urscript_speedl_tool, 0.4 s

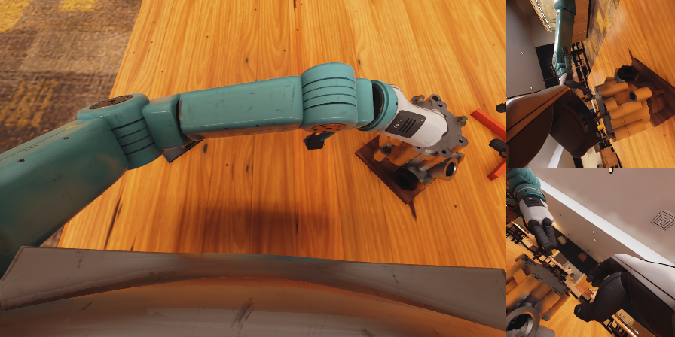R 408 331 219, -24 64 73, -21 -77 61, 48, tips 15 16 124, 21 78 125, 4 79 125. L 278 337 249, 57 49 66, -78 8 62, 0, tips 18 -37 106, 19 -53 107, 7 -45 65. Base. Head 3 66. Camera 503, 0 92 40, 100 0 0

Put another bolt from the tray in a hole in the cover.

speedl(in_tool([0.000, 0.000, 0.000, 0.00, 0.00, 0.00]), a=5) # right
rq_move(127) # right
set_thumb([0.000, 0.000, 0.000]) # right
set_index([0.000, 0.000, 0.000]) # right
set_middle([0.000, 0.000, 0.000]) # right
speedl(in_tool([0.012, 0.002, 0.005, 0.00, -0.01, -0.03]), a=5) # left
rq_move(255) # left
set_thumb([0.000, 0.000, 0.000]) # left
set_index([0.000, 0.000, 0.000]) # left
set_middle([0.000, 0.000, 0.000]) # left
set_base([0.000, 0.000, 0.000])
set_head([0.00, 0.00])
